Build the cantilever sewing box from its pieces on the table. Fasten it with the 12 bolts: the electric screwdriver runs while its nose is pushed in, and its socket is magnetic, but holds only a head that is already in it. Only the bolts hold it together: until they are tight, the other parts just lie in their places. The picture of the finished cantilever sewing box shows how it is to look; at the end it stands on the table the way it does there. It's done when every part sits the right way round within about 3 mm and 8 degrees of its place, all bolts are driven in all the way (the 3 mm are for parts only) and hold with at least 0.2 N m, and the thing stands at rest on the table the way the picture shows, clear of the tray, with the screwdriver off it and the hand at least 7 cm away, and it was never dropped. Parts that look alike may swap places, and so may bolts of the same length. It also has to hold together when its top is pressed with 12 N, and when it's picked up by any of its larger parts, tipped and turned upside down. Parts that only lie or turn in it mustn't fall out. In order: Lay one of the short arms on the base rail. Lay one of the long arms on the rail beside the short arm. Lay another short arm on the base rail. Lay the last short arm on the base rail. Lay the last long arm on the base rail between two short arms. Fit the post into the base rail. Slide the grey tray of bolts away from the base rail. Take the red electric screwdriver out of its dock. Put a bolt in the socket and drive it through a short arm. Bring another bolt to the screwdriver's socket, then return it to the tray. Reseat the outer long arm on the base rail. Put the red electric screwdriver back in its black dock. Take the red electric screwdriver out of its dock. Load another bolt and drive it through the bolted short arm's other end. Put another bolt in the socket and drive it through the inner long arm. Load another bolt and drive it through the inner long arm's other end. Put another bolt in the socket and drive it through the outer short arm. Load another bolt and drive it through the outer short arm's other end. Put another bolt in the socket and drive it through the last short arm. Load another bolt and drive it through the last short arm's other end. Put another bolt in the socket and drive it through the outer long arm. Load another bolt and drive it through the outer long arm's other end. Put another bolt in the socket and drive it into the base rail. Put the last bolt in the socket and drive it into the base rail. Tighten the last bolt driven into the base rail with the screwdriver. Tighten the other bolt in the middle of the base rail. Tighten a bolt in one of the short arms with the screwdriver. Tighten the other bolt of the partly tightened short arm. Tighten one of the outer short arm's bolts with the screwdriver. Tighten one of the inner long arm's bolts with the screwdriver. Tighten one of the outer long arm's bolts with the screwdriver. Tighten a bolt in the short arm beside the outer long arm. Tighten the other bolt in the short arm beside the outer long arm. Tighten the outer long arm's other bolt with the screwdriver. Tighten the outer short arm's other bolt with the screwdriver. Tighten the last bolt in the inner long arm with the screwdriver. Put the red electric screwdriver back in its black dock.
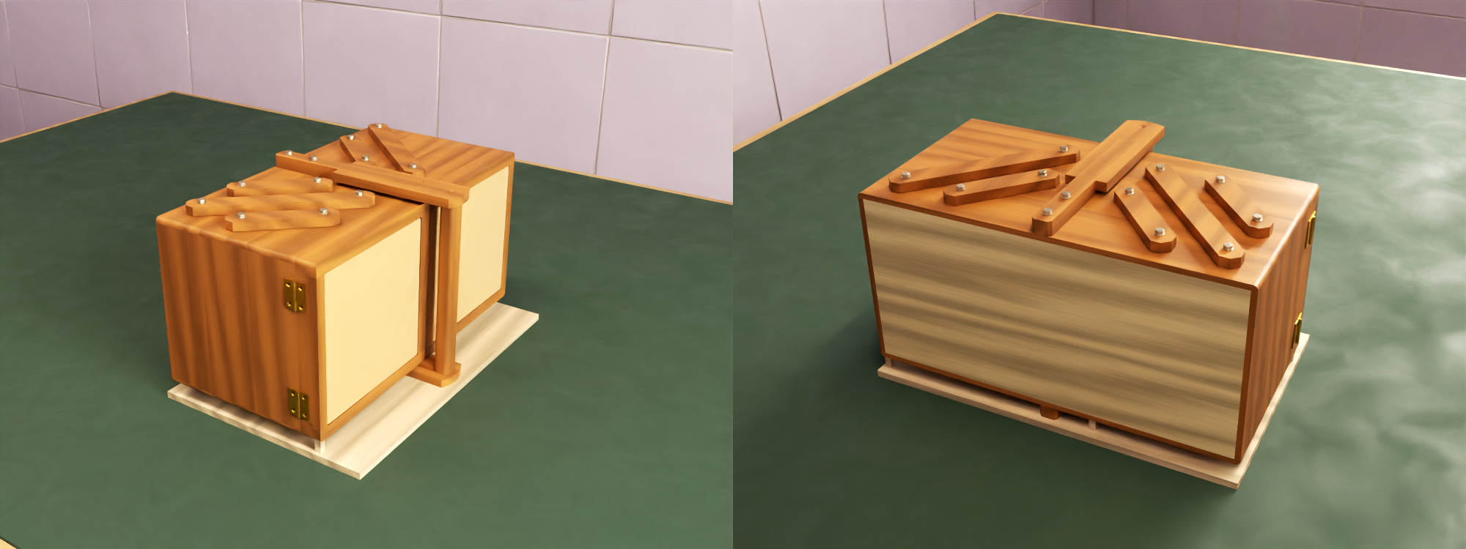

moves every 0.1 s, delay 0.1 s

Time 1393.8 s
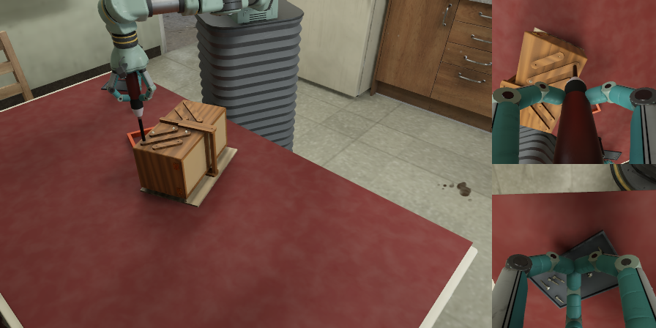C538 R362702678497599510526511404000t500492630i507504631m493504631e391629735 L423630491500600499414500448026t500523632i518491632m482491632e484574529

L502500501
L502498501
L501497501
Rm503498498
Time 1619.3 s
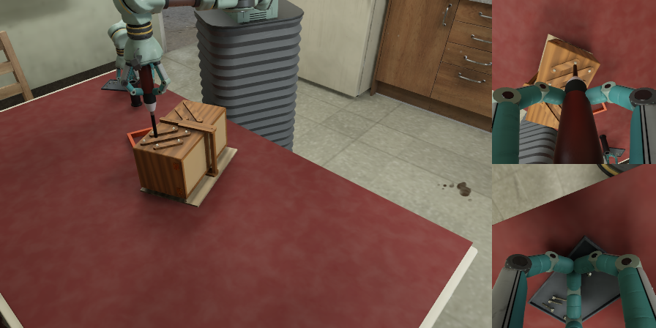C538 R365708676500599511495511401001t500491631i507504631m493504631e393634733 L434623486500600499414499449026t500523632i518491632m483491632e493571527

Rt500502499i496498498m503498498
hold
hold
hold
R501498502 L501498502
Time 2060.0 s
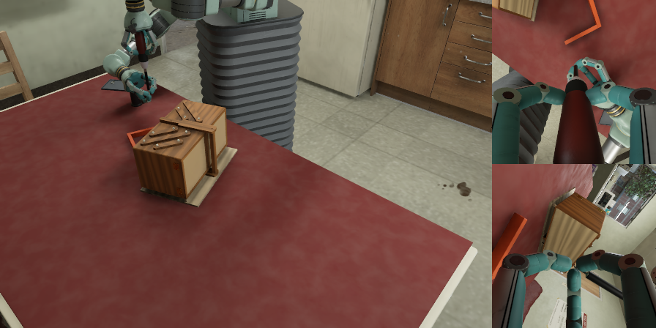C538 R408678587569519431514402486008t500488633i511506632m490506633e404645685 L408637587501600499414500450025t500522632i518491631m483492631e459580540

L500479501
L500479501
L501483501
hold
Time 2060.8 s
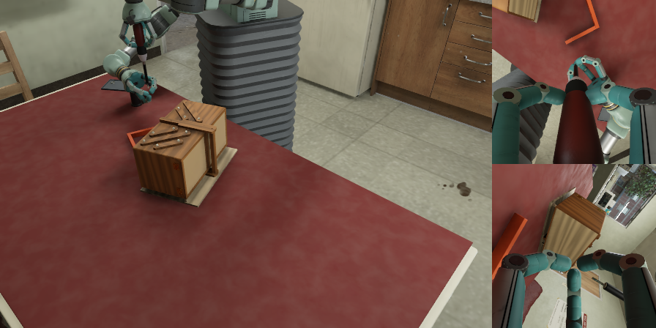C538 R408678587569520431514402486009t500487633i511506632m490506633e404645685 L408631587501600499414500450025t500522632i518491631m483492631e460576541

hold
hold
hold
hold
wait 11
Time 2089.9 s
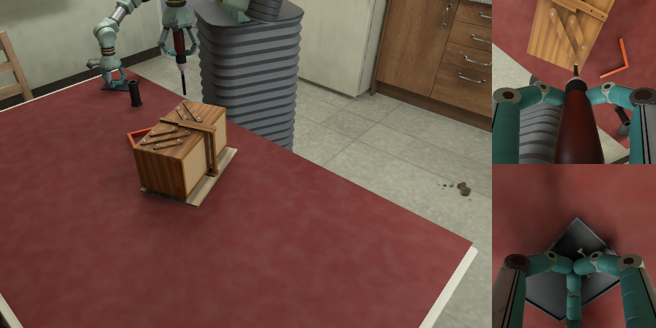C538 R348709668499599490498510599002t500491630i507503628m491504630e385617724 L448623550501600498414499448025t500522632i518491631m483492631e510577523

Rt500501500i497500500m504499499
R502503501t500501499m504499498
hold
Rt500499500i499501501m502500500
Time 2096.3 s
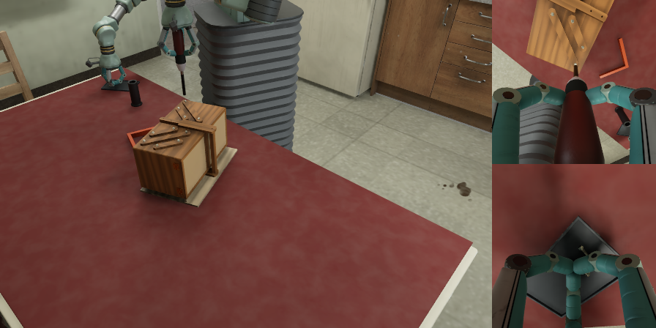C538 R348707668499599490497510599000t500492630i507503630m493504630e385616725 L447623550501600498414500448025t500522632i518491631m483492631e511577523

R502483501t500501500
hold
Rm503499499
hold
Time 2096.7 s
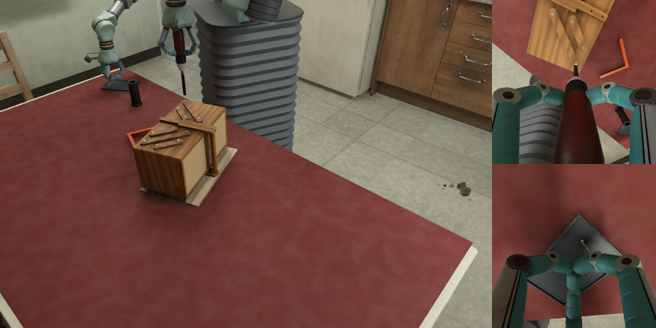C538 R348702668499599490497510599001t500491631i507503630m493504630e384612727 L448623550501600498414499448025t500522632i518491631m483492631e511577523

hold
Rt500502499i497499499
hold
hold
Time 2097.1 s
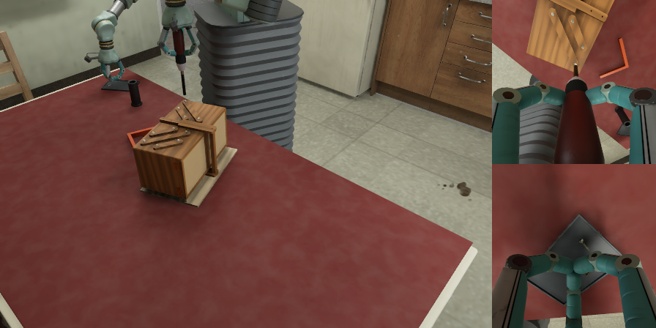C538 R348702668499599490497510599000t500492631i507503631m493504631e384612727 L447623550501600498414499448025t500522632i518491631m483492631e511577523

hold
Rt500502499
hold
hold
Rm503498498
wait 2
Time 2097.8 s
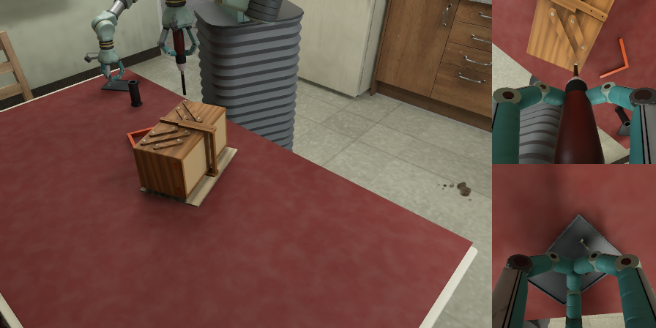C538 R348702668499599490497510599000t500492631i507503631m493504631e384612727 L447623550501600498414499448025t500522632i518491631m483492631e511577523

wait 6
R501497501 L498497503
R501490501 L490494510
R503483499499502498500 L480492518499500500500
R508478494499506496500 L467494530
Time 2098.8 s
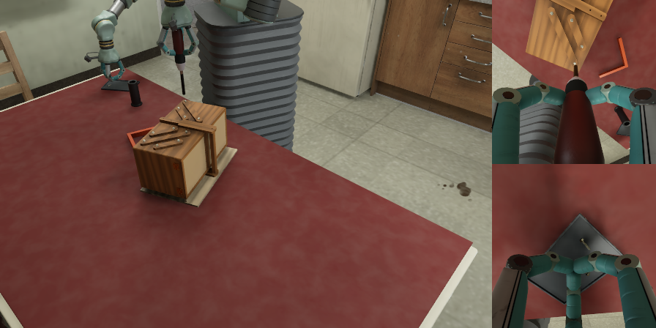C538 R348701668499599490497510599000t500492631i507503631m493504631e384612727 L446623551501600498414499448025t500522632i518491631m483492631e510577523

R513477487498511493500 L458498539498500500500
R517479480497516490500 L452502545
R520482476496519487500 L450505548e431491518
R521483474496521486500 L452505551
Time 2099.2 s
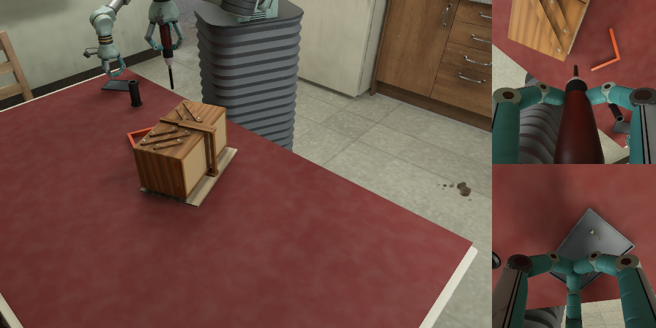C538 R352695664505599488509512599000t500492631i507503631m493504631e384609727 L434623561501600496414499448025t500522632i518491631m483492631e495574526

R522484474496522485500 L453505553
R523485473497522485500 L454505554501500501500
R523485473498522484500 L455506553502500501500
R523486472498522484500 L459508549
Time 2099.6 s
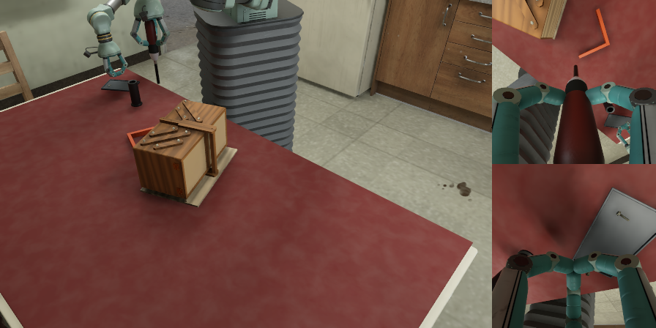C538 R359690654518596480536512593000t500492631i507503631m493504631e383610723 L418625579501600496414499448025t500522632i518491631m483492631e471572535

R523487472499522484500 L466511541
R524486471499522484500 L478513528
R525486471499521483500 L489512516501500501500
R526485471500521483500 L497508507
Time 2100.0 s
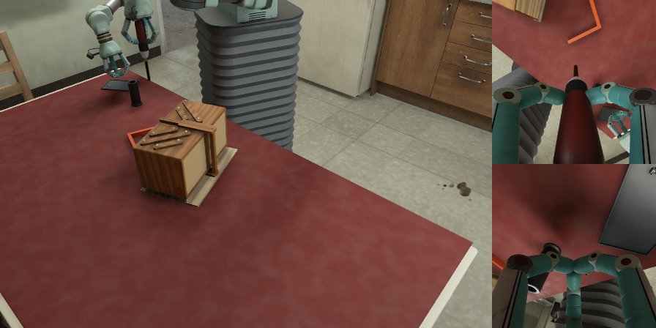C538 R365687646527593475555507583000t500492631i507503631m493504631e383611720 L410629589501600497414500448025t500522632i518491631m483492631e460574541

R526486472500520482500
R526487471501520482500
R525488472501520482500
R524488472502519482500 Li481514484
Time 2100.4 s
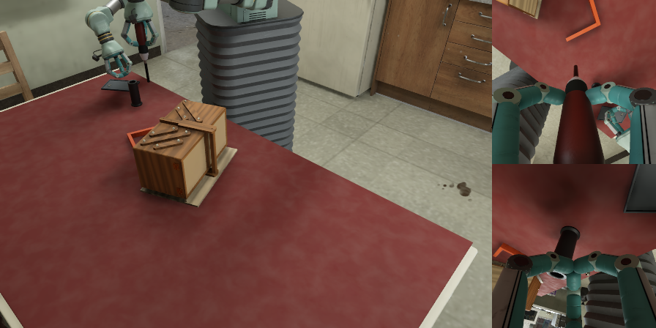C538 R372683637537587468571495570000t500492631i507503631m493504631e384613717 L409631590500600498414499448025t500522632i518491631m483492631e459576541

R523488473502519481500
R523489474502519481500
R523491474503518480500
R523492474503518480500
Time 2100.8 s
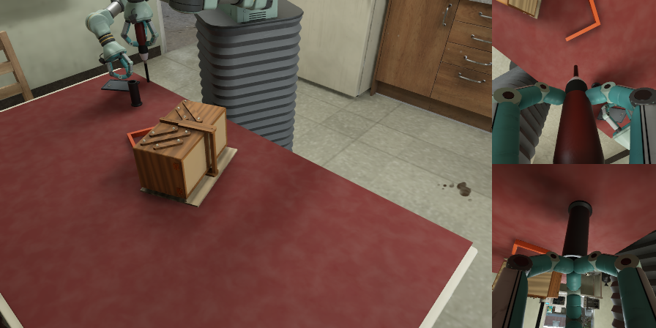C538 R380679628547579460582477552000t500492631i507503631m493504631e385617712 L409631590500600498414499448025t500522632i518491631m483492631e459576541

R523492473504517480500
R523492473504517480500
R522492473504517480500
R521493473504516479500
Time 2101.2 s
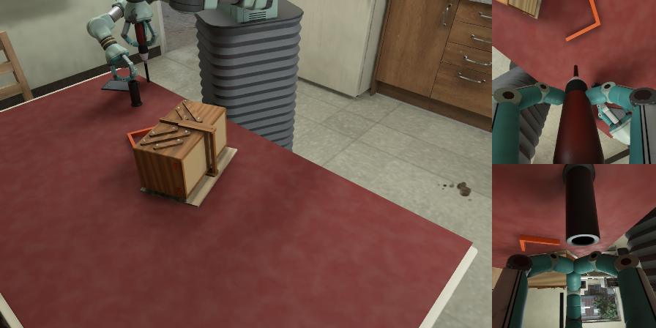C538 R385677620554571455583460538000t500492631i507503631m493504631e386620709 L409631590500600498414499448025t500522632i518491631m483492631e459576541

R521492474504516479500
R521492474505515478500
R521493475505515478500
R521493475505514478500
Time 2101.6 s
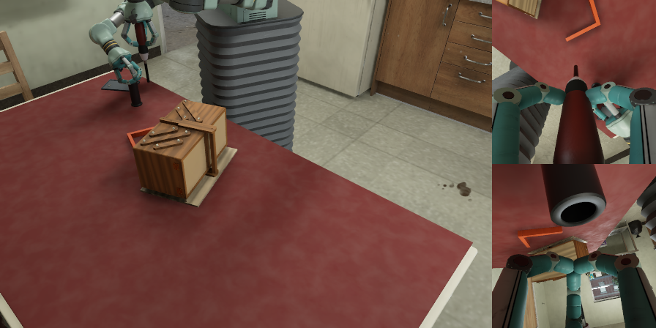C538 R391675612561560448577441523000t500492631i507503631m493504631e388625704 L409631590500600498414499448025t500522632i518491631m483492631e459576541

R521494476505514478500
R520493476506513477500
R520494476506512477500
R519495475506512477500
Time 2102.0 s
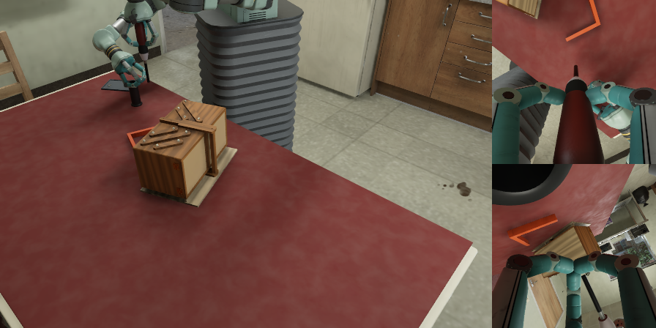C538 R397674604566548442564424509000t500492631i507503631m493504631e390629700 L409631590500600498414499448025t500522632i518491631m483492631e459576541

R519498475506512477500
R519502476507511476500
R519506477507510476500
R519510478507510476500
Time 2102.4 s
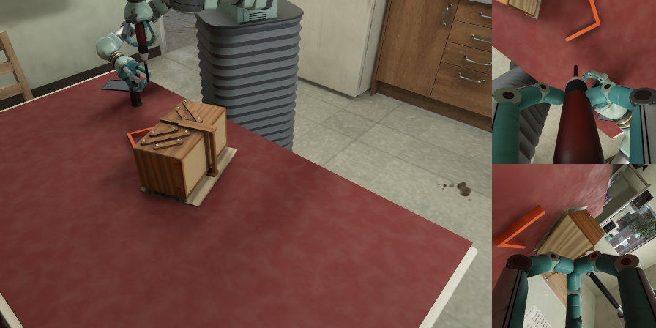C538 R402673596569536437544410497000t500492631i507503631m493504631e394635695 L409631590500600498414499448025t500522632i518491631m483492631e459576541

R519511479506509477500
R516510482505508480500
R512507486504506484500
R508503492
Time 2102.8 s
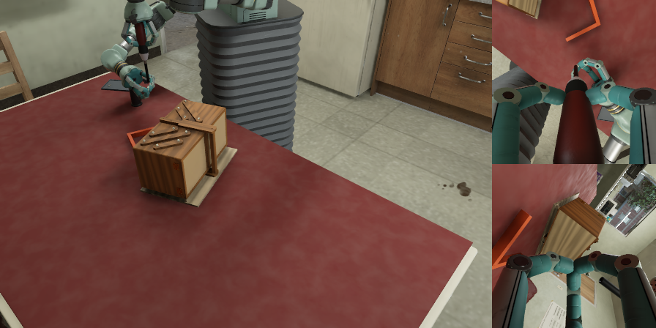C538 R407676589570523432521403488000t500492631i507503631m493504631e399641688 L409631589500600498414499448025t500522632i518491631m483492631e459576541

hold
R503499500500501498500
R502499501500501499500
hold
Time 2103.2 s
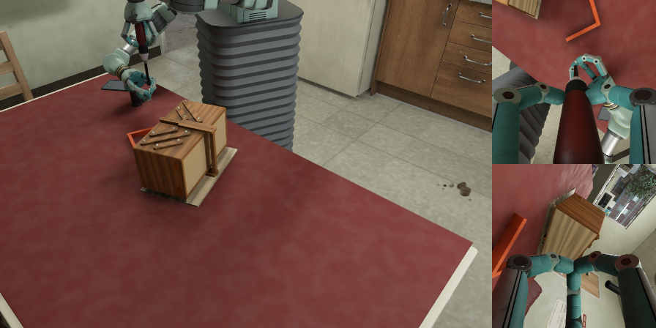C538 R408677587570520431514402487000t500492631i507503631m493504631e401643686 L409631589500600498414499448025t500522632i518491631m483492631e459576541

R501498502
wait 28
Lm514509489
hold
hold
hold
hold
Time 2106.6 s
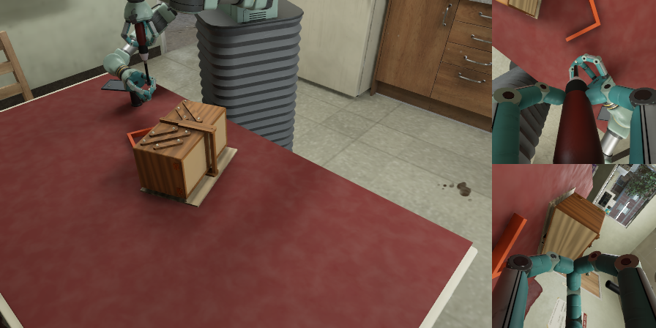C538 R408677587569520431514402486000t500492631i507503631m493504631e401643686 L409631589500600498414499448025t500522632i518491631m483492631e459576541

hold
hold
hold
hold
hold
hold
hold
hold
hold
hold
hold
hold
hold
hold
hold
hold
hold
hold
hold
hold
hold
hold
hold
hold
hold
hold
hold
hold
hold
hold
hold
hold
hold
hold
hold
hold
hold
hold
hold
hold
hold
hold
hold
hold
hold
hold
hold
hold
hold
hold
Li482514483
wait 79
Li482514484
hold
hold
hold
hold
hold
hold
hold
hold
hold
hold
hold
L501501500500501500500
L501505499500503500500
L501508497500505500500
L501510497500506500500
L501508497500506500500
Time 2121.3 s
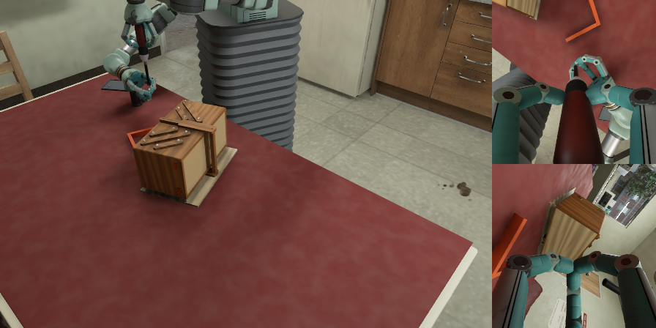C538 R408677587569520431514402486000t500492631i507503631m493504631e401643686 L409633589500600498413500451025t500522632i518491631m483492631e459577541

L501507499
L501504500
L500503501
hold
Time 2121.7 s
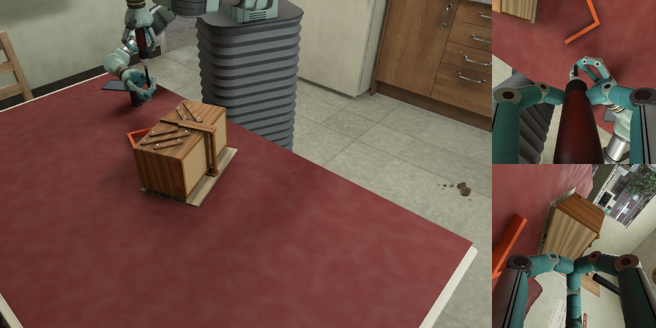C538 R408677587569520431514402486000t500492631i507503631m493504631e401643686 L409635588500600499411500455025t500522632i518491631m483492631e460578540

hold
hold
L501498502
Lm514509490
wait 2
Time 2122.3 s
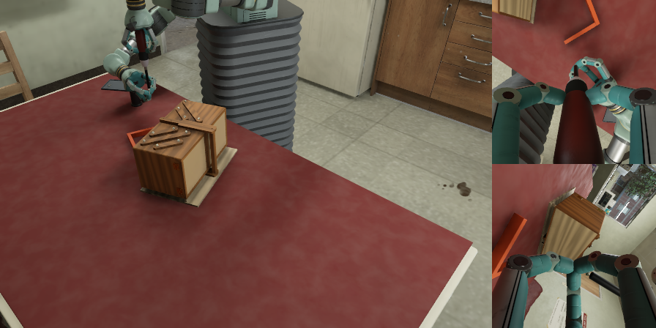C538 R408677587569520431514402486000t500492631i507503631m493504631e401643686 L409636588500600499411500455025t500522632i518491631m483492631e460579540

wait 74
L501498501
L501499501
hold
L500499501
L500499501
L501499501
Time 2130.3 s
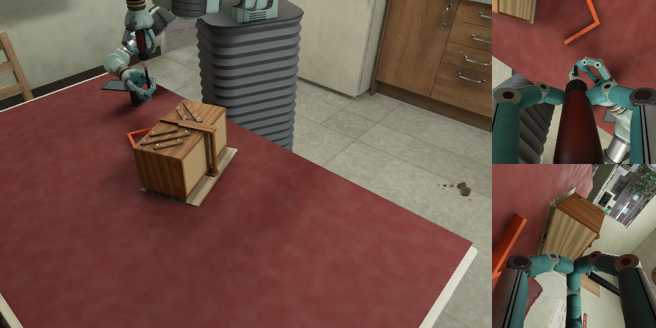C538 R408677587569520431514402486000t500492631i507503631m493504631e401643686 L409637588500600499411500455025t500522632i518491631m483492631e460579540

hold
L501499502
L501499502
L500500502
hold
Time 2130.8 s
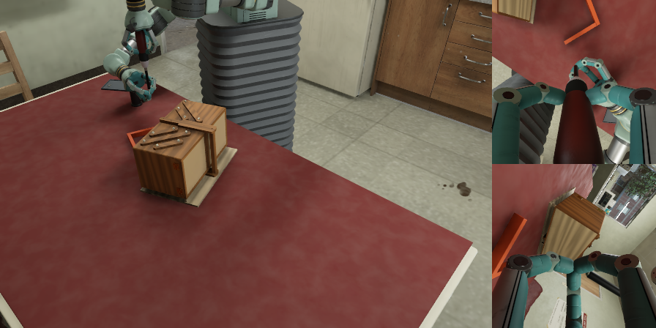C538 R408677587569520431514402486000t500492631i507503631m493504631e401643686 L409637588500600499411500455025t500522632i518491631m483492631e460579540

hold
hold
hold
hold
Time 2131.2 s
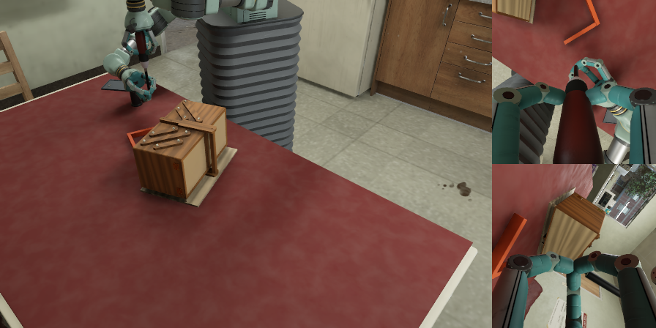C538 R408677587569520431514402486000t500492631i507503631m493504631e401643686 L409638588500600499411500455025t500522632i518491631m483492631e459580540

hold
hold
hold
hold
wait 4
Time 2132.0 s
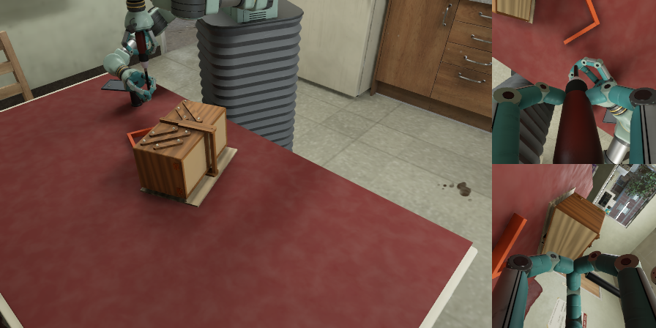C538 R408677587569519431514402486000t500492631i507503631m493504631e401643686 L409638588500600499411500455025t500522632i518491631m483492631e459580540

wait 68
Rt500501499i498500499m502499499
R501498502t500498501i501502501m499501501 L500497501
Rt500497501i503503501m497502501
Rt500496501i504503502m496503502
Rm497502501 L501495502
